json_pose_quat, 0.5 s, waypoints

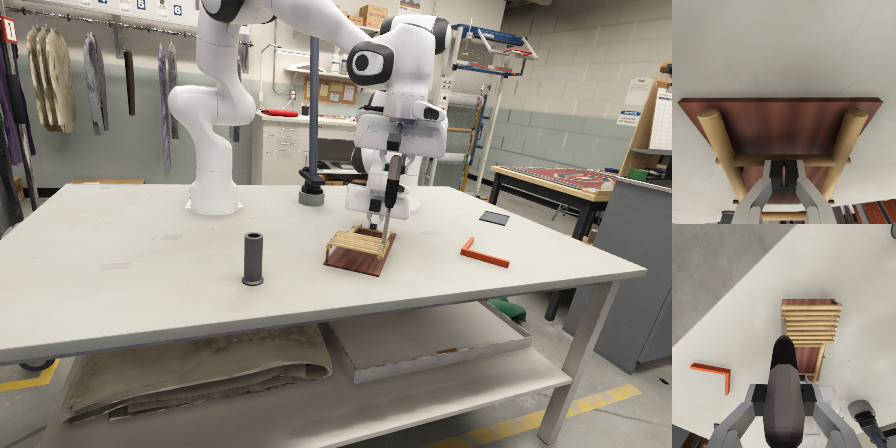R 578 3 264, -2 1 -100, -61 -79 0, 27. L 356 92 36, 19 -15 -97, 61 79 0, 2. Camera 1292 -425 406, -87 36 -33, 35 93 10
{"right": {"position": [0.578, 0.003, 0.264], "rotation": [0.002, -0.947, 0.321, 0.010], "gripper": 0.027}, "left": {"position": [0.356, 0.092, 0.036], "rotation": [0.116, 0.318, 0.940, -0.040], "gripper": 0.002}}

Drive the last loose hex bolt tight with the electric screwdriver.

{"right": {"position": [0.585, -0.002, 0.263], "rotation": [0.004, -0.947, 0.322, 0.010], "gripper": 0.000}, "left": {"position": [0.355, 0.092, 0.030], "rotation": [0.113, 0.318, 0.940, -0.039], "gripper": 0.006}}
